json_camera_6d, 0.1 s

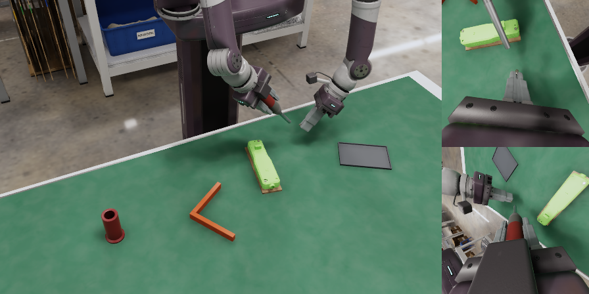R 130 -116 1160, 54 36 76, -46 88 -9, 32. L 252 -63 1280, -52 71 48, 6 -53 85, 2. Base. Camera 1682, 1 -72 -69
{"right": {"position": [0.130, -0.116, 1.160], "rotation": [0.703, 0.300, -0.645, -0.458, 0.885, -0.088], "gripper": 0.032}, "left": {"position": [0.252, -0.063, 1.280], "rotation": [-0.850, -0.471, -0.235, 0.058, -0.528, 0.847], "gripper": 0.002}, "base": [0.000, 0.000, 0.000]}

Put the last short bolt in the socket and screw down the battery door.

{"right": {"position": [0.130, -0.117, 1.159], "rotation": [0.702, 0.299, -0.646, -0.458, 0.885, -0.088], "gripper": 0.022}, "left": {"position": [0.234, -0.068, 1.278], "rotation": [-0.819, -0.372, -0.438, -0.160, -0.583, 0.796], "gripper": 0.000}, "base": [0.000, 0.000, 0.000]}
